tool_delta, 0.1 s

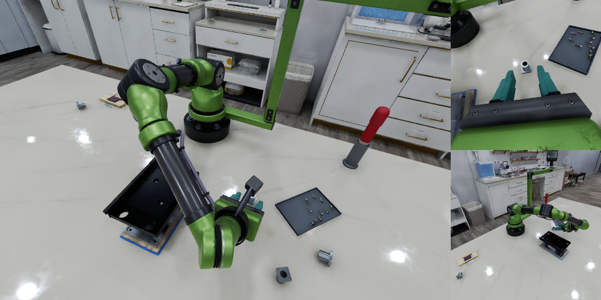R 82 451 314, 36 56 75, 90 0 -43, 46. Camera 500, 4 67 74, 100 -6 0

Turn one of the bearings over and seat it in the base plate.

R500500503500500500485
